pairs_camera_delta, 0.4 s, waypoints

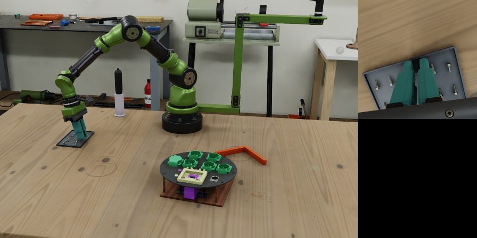R -370 62 1721, 22 93 28, -30 34 -89, 10. Camera 1466, 1 -93 -36

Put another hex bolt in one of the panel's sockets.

position x=+2 y=+6 z=+1 rotation rx=+0.0 ry=+0.0 rz=-0.1
